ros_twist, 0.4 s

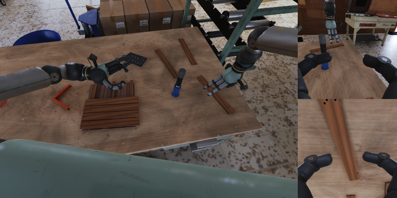R 603 -335 96, -2 2 -100, -41 91 2, 47, tips 0 -33 129, 23 101 130, 0 32 130, -23 101 131. L 471 151 270, 2 -100 0, -100 -2 0, 49, tips 0 34 129, 23 -100 131, 0 -32 131, -23 -103 129. Base. Camera 123 10 693, 51 7 -86, 14 -99 0

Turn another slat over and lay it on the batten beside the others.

right_twist: {linear: {x: 0.039, y: -0.016, z: 0.003}, angular: {x: 0.01, y: -0.03, z: 0.39}}
right_gripper: {position: 0.048}
right_thumb: {thumb_x: 0.000, thumb_y: 0.000, thumb_z: 0.000}
right_index: {index_x: 0.000, index_y: 0.000, index_z: 0.000}
right_middle: {middle_x: 0.000, middle_y: 0.000, middle_z: 0.000}
right_ring: {ring_x: 0.000, ring_y: 0.000, ring_z: 0.000}
left_twist: {linear: {x: 0.000, y: 0.000, z: 0.000}, angular: {x: 0.00, y: 0.00, z: 0.00}}
left_gripper: {position: 0.049}
left_thumb: {thumb_x: 0.000, thumb_y: 0.000, thumb_z: 0.000}
left_index: {index_x: 0.000, index_y: 0.000, index_z: 0.000}
left_middle: {middle_x: 0.000, middle_y: 0.000, middle_z: 0.000}
left_ring: {ring_x: 0.000, ring_y: 0.000, ring_z: 0.000}
cmd_vel: {linear: {x: 0.000, y: 0.000}, angular: {z: 0.000}}
